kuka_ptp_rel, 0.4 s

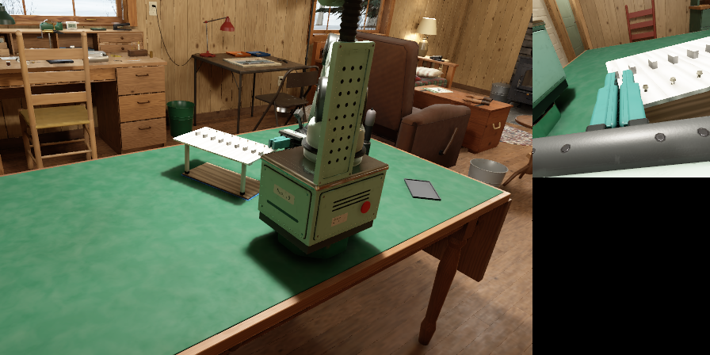R joints 46 73 7 97 39 96 12, 316 -99 912, -14 99 6, 99 15 -1, 6. Camera -661 738 1392, 69 -58 -42, -61 -79 8

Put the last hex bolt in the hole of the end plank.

GRIP(21.2)
